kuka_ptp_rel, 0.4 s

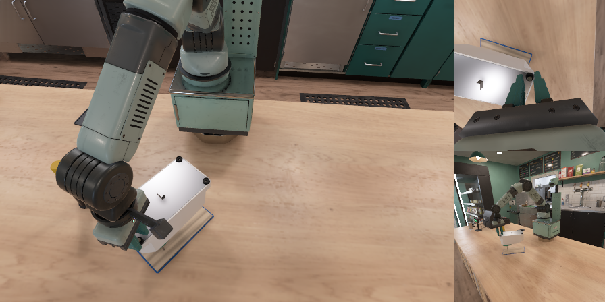R joints -8 44 -24 89 21 51 76, 537 -98 217, 0 0 -100, 99 -16 0, 22. Camera 726 97 756, -62 -5 -78, -8 100 1

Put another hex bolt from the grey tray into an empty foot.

PTP_REL {A1 7.11, A2 -1.44, A3 10.94, A4 0.05, A5 -9.75, A6 -1.68, A7 -37.64}
